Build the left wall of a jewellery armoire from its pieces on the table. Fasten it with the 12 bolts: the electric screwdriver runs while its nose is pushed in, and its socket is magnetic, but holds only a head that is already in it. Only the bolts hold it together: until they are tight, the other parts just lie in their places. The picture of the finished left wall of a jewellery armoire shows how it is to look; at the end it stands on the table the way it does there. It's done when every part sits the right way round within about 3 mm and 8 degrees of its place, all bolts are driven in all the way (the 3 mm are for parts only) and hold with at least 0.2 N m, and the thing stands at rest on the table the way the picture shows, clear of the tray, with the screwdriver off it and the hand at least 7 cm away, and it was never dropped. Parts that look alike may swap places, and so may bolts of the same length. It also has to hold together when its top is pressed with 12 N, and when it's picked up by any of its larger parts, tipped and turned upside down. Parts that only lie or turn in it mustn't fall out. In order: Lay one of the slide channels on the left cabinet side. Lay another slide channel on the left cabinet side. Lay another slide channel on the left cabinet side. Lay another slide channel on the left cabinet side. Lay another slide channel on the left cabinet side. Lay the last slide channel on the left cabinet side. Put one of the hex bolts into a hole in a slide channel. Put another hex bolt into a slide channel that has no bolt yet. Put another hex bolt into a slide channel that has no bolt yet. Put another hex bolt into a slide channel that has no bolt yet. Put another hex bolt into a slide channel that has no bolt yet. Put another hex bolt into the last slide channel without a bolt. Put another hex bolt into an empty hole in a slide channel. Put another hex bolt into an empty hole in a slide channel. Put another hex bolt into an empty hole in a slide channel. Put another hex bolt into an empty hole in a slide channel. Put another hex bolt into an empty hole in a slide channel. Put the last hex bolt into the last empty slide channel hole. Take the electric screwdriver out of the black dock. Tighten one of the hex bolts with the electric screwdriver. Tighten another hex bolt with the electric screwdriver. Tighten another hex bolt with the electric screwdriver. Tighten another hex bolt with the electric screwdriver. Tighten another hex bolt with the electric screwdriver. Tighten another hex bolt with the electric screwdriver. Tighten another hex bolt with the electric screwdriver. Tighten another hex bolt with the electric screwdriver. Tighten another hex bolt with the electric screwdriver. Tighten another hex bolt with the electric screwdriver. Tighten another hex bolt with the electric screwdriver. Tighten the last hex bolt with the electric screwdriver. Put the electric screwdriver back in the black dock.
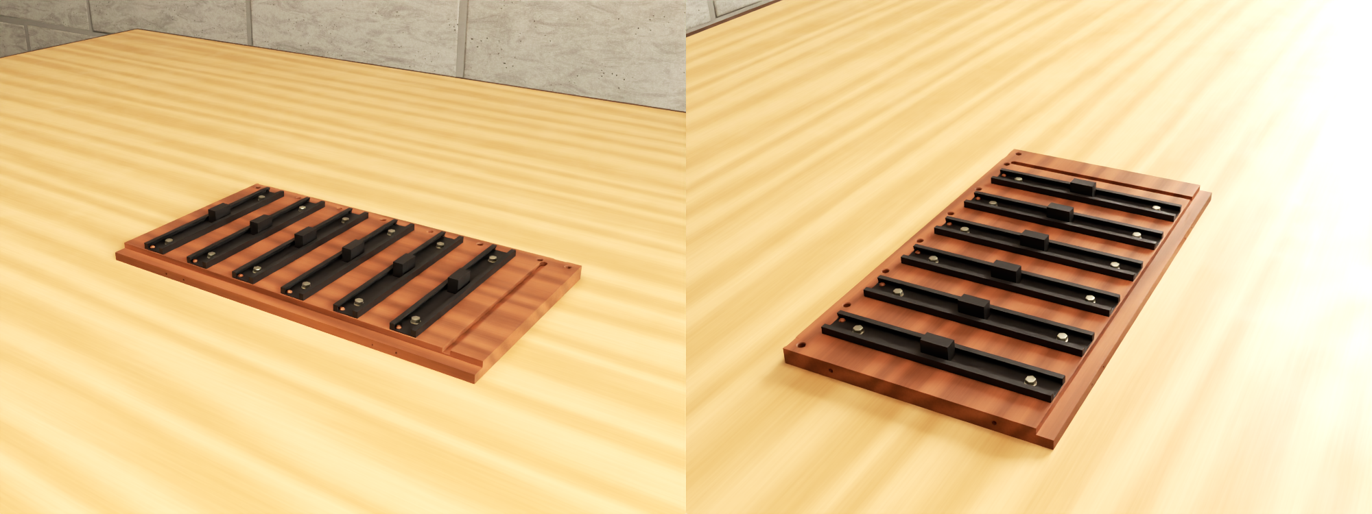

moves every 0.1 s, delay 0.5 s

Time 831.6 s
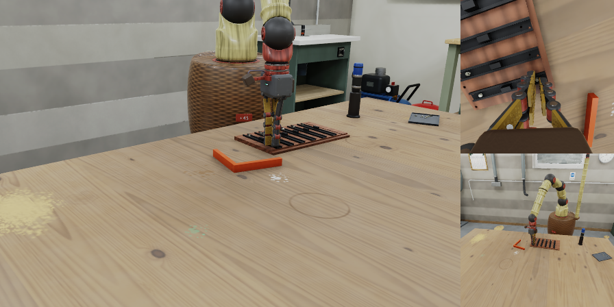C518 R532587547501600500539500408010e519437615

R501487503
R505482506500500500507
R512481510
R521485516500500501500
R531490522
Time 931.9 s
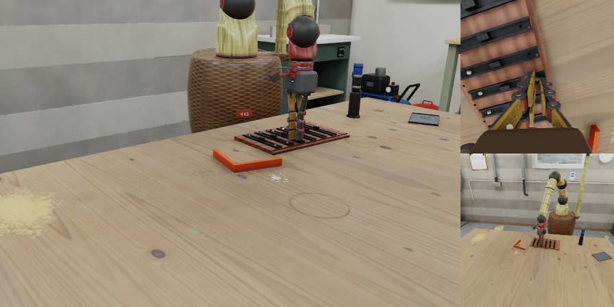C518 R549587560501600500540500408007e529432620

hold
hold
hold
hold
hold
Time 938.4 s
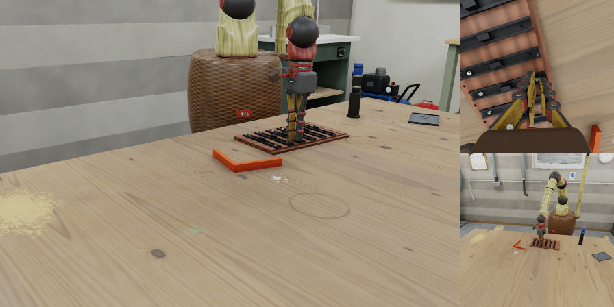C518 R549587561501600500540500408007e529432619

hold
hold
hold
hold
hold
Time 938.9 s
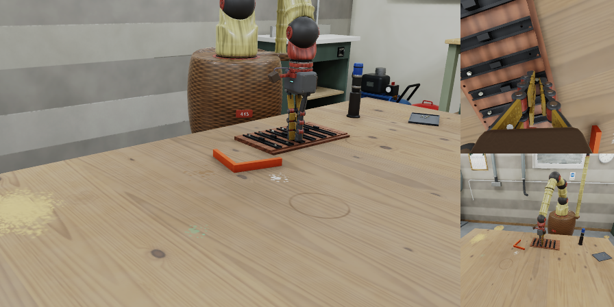C518 R549587561501600500540500408007e529432619

hold
hold
hold
hold
hold
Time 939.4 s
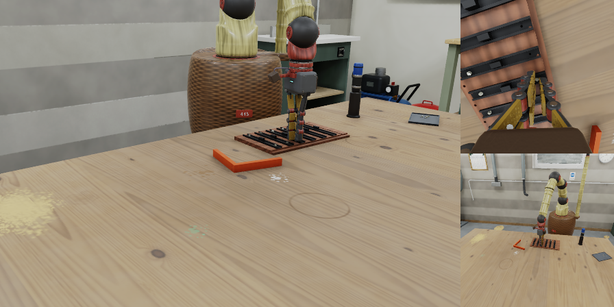C518 R549587561501600500540500408007e529432619

hold
hold
hold
hold
hold
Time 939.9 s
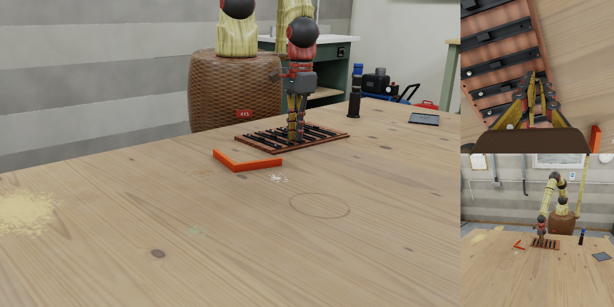C518 R549587561501600500540500408007e529432619

hold
hold
R499499500500500500505
hold
hold
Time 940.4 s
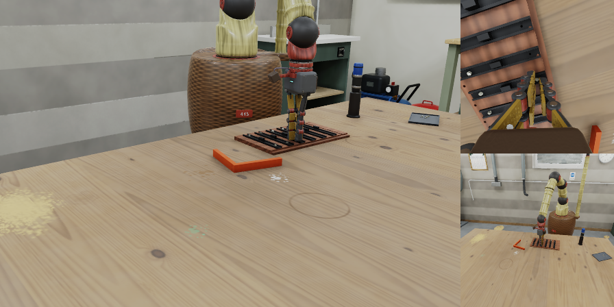C518 R549587561501600500540500408007e529432619

hold
R499499501500500500505
R499500502500500500497
hold
R499498502
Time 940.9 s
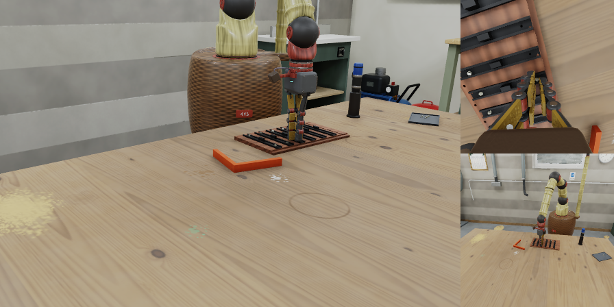C518 R549587561501600501540500408007e529432619

R499495502
R500489501500500500506
R502483501500501500508
R510482505500504500500
R520483509500507500500
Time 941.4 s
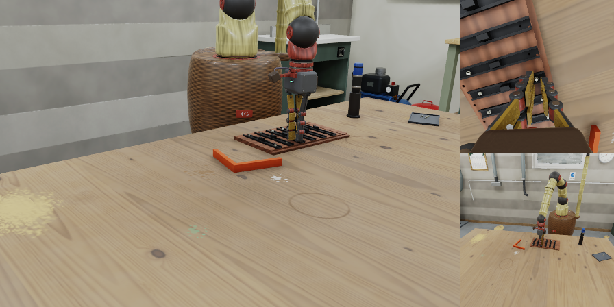C518 R549587561501600500540500408012e529432620

R532488512500511500500
R541494515500514500500
R546499518501515500500
R547499519501516500500
R546499519500516500500
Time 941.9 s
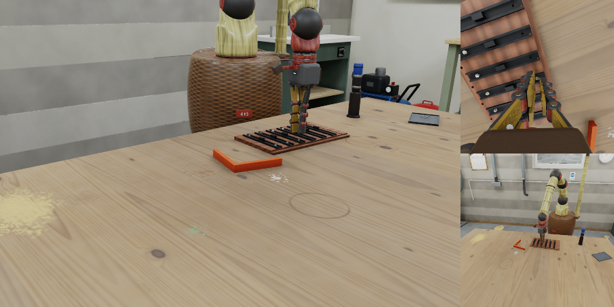C518 R554580563501600500535500406011e531428624

R545499520500516499500
R544499522501516499500
R543499522501516499500
R543499522501516500500
R543500523501516500500
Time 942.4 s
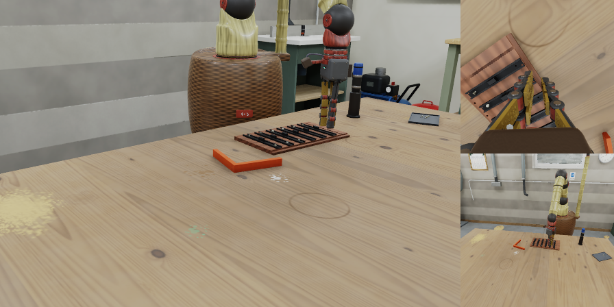C518 R578579572500600500507500400015e544428629

R542499525500516499500
R541497526500516499500
R540498528501516499500
R540499528501516499500
R539499530501516499500
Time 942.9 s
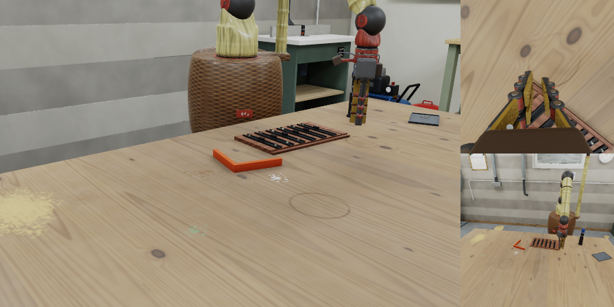C518 R601580583500600502478502403015e557431635

R539498530501516499500
R539499530500515499500
R539500531500515499500
R538500532501516499500
R537499533501516499500
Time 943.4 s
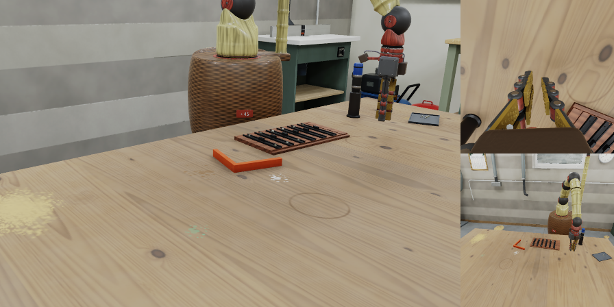C518 R623580598500600502450502414015e568433643

R537499534501516499500
R536499536501516499500
R535498537501516499500
R533498537501516499500
R533499538501516499500
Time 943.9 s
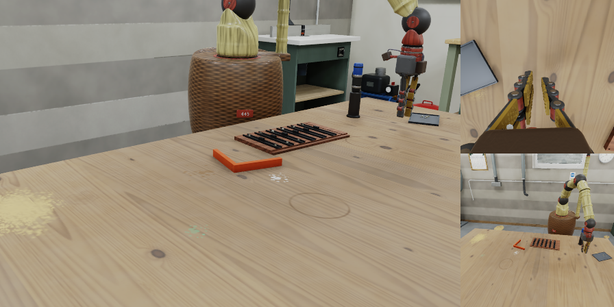C518 R644581615501600503427503432015e579437652

R532500539501516499500
R531500537500515499500
R529501533500513499500
R522505525501510499500
R513507517501507499500
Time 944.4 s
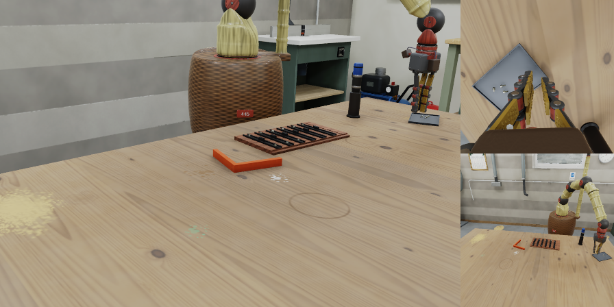C518 R662581635502600503410504457015e588442662

R505506508
R501504503500501499500
hold
hold
hold
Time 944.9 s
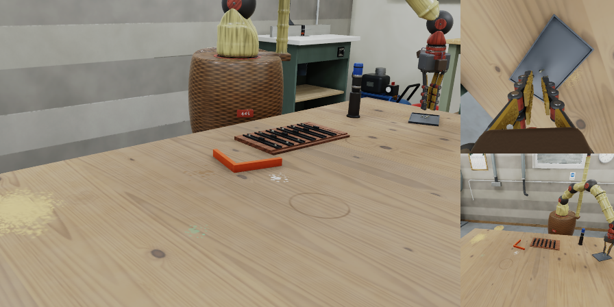C518 R676584651503600503403504477015e595448670

hold
hold
hold
R499498501
hold
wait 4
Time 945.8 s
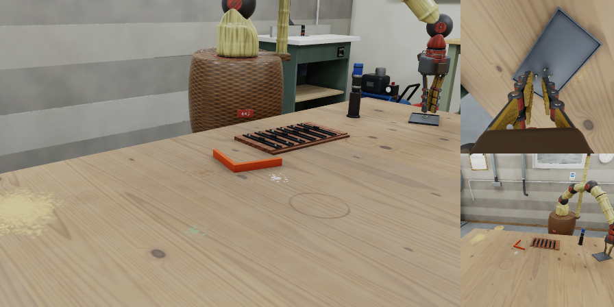C518 R676586651504600503403505478015e596449670

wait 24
R499499501500501500496
R499501500
R499504500499502501500
R500506500498503501506
R500506501498503500500
R500504501499502500500
R499502501
R499501501
hold
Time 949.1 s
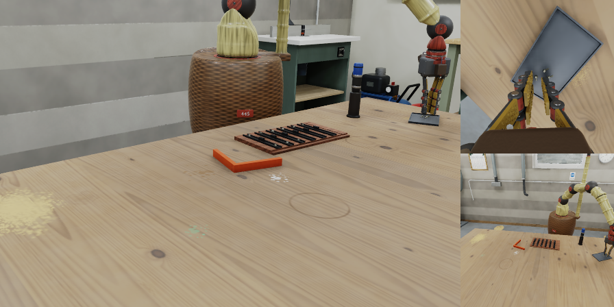C518 R676588651503600502402503481013e597451670

hold
hold
hold
hold
hold
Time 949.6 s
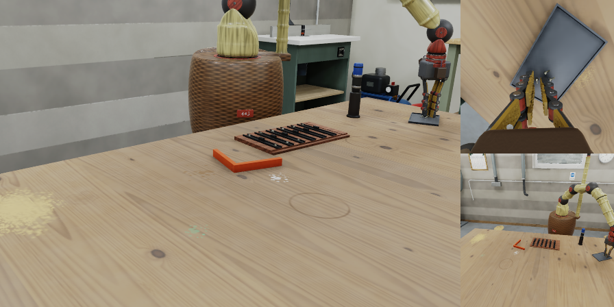C518 R677590651503600501402503483011e598452670

R499498500500500500496
hold
hold
R499498501
hold
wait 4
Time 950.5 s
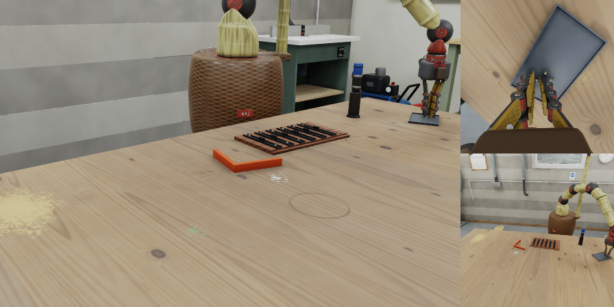C518 R677590651502600501402503483007e598452670

hold
R499497501
R499495501
R498490500
R497484500
R493480496500498500500
R486478490500496500500
R477482482500493500500
R469489475500490500500
R464495471500489500500
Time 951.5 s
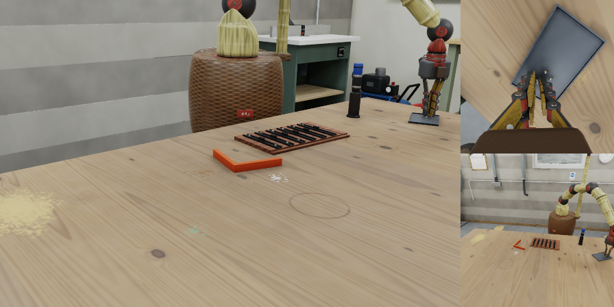C518 R677588651503600501402503483007e597450671

R462499470500488501500
R462499469500488501500
R461499468499488501500
R461496467499487500500
R460496468500487500500
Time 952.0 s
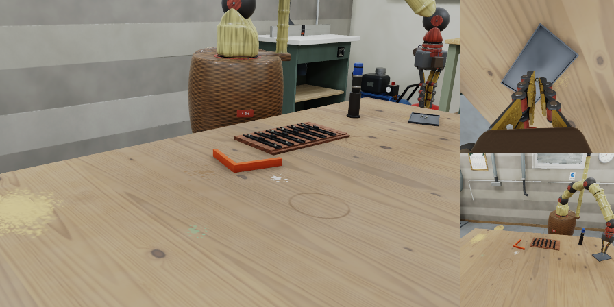C518 R666580642503600502404503471007e589441665

R461496468500488501500
R464496468499488501500
R463498469499487501500
R461498469499487501500
R459498469499488501500
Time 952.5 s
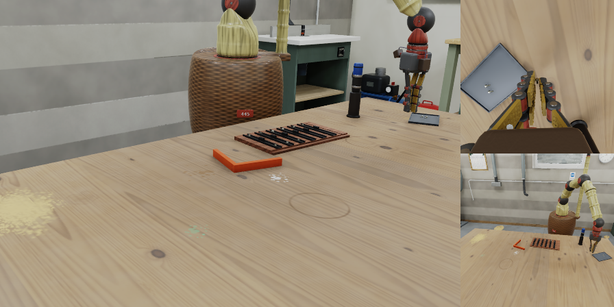C518 R646580624503600502414503450007e578435655

R461496468499488500500
R461496468500488500500
R461497468500488501500
R461498469499488501500
R461499469499487501500
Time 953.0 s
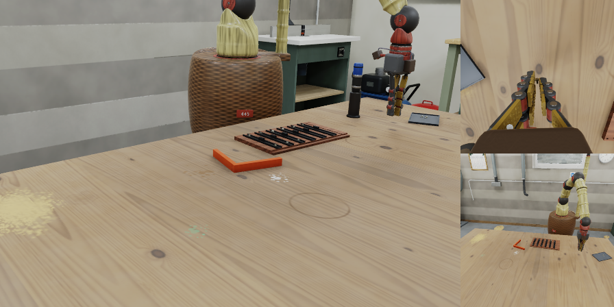C518 R626580606502600502428502431007e568432646

R460499468499487501500
R460498468499488500500
R460497467499488500500
R461496467499488501500
R461497468499487501500
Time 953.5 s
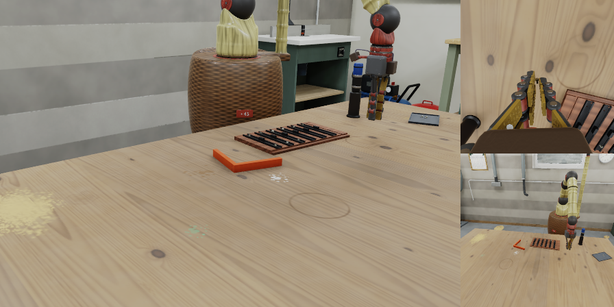C518 R606579588501600502445502417007e558430637

R460498468499487501500
R460498468499488500500
R461499468500488500500
R461499469500488501500
R461499468499488501500
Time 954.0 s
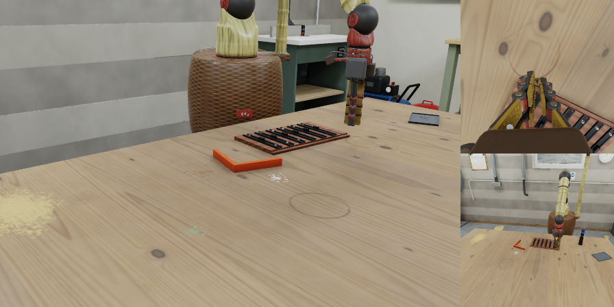C518 R586579570501600501466502406007e547431628

R460498467499488500500
R460497467499487500500
R461496467499487501500
R462497468499488501500
R462499468499488500500
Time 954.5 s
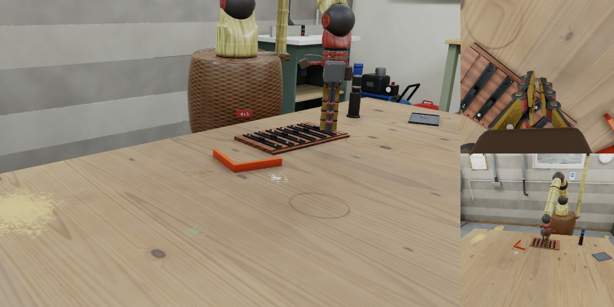C518 R566579552500600502488502401007e536434619

R462499468499488500500
R461497468499488500500
R461497468499487500500
R464499471499488501500
R470503476499491501500
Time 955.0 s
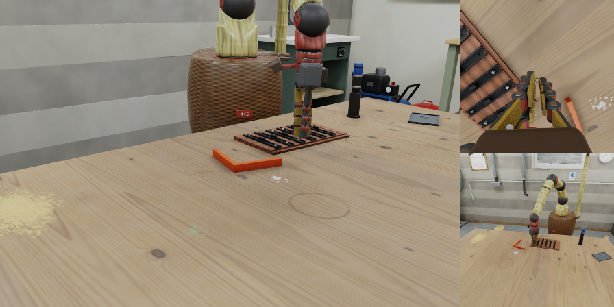C518 R545579534500600501512501401007e525439610

R479507484499494500500
R487510492499496500500
R494509498
R498506500
R500502501
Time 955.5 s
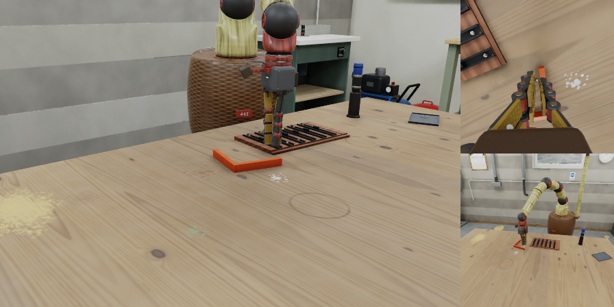C518 R526579517500600501534501406007e515447601

hold
hold
hold
hold
hold
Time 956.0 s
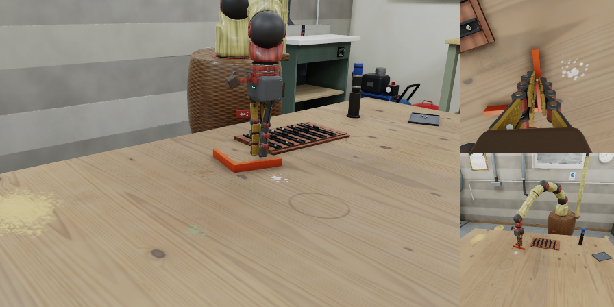C518 R521584514500600500538500408007e513451599

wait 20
R500500501
R500501502500499500500
R500502502
R499502501
R499502501
R499502501
hold
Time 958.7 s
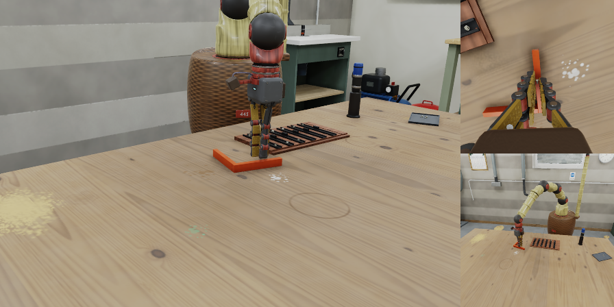C518 R521585514500600500539500408007e514451599

hold
hold
hold
hold
hold
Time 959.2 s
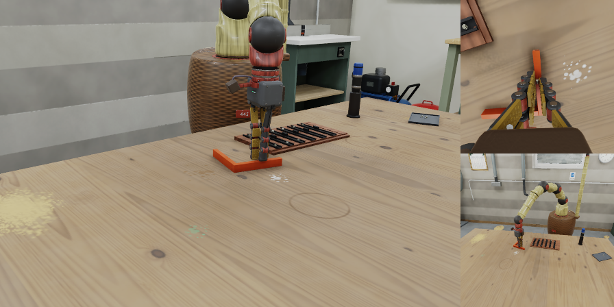C518 R521586514500600500539500408007e514452599

hold
R500500501500499500508
hold
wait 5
R499499502
hold
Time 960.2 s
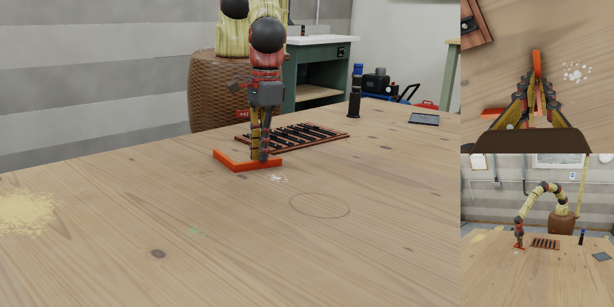C518 R521586514500600500540500408013e514452598

hold
hold
R500498501499500501500
R501497501498500504500
R502495501497500507500
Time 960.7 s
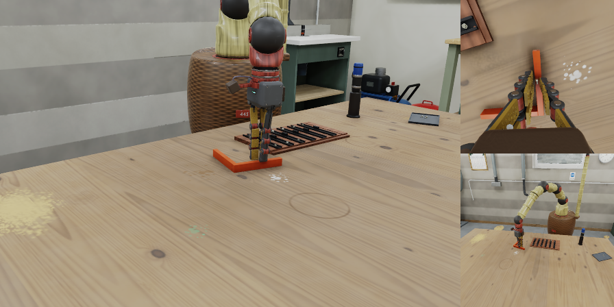C518 R521586514500600500540500408014e514452599

R502495502495500511500
R502495503494500514500
R503496503493500516500
R503496502493500516500
R503496502493500516500
R502496502493500516500
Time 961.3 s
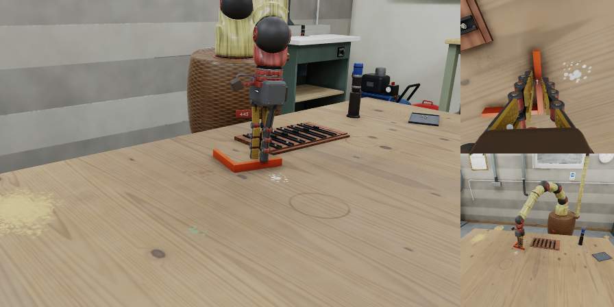C518 R522586514493600497540500408015e518450600

R502497502493500517500
R503498502493500517500
R503498502493499516500
R503498502493499516500
R502498502493500517500
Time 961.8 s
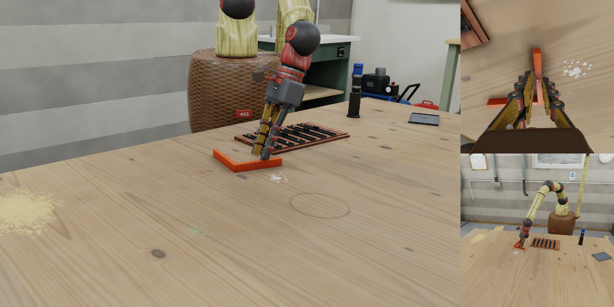C518 R523585515466593485540500408015e529451604

R502500502493500517500
R502500502492500516500
R501500502492500516500
R501500502493500516500
R502501502493499517500
